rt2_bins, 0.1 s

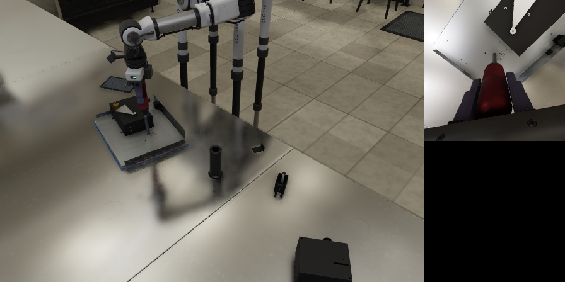R 704 122 192, -2 0 -100, -87 -50 2, 36. Base. Camera 1429 884 856, -64 -42 -64, -55 83 0

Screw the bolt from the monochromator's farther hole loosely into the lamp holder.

0 128 128 130 128 128 128 255 128 128 128
